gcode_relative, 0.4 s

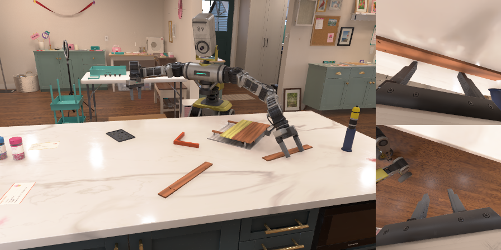R 399 -340 111, 0 0 -100, 93 -36 0, 46. L 532 688 16, 28 57 -77, -90 43 0, 100. Base. Camera 1793 777 559, -83 -43 -34, -47 88 2

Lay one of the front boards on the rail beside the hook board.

T2 G91 G1 X-16.3 Y-37.2 Z1.7 A-7.0 B3.1 C0.0 S100.0
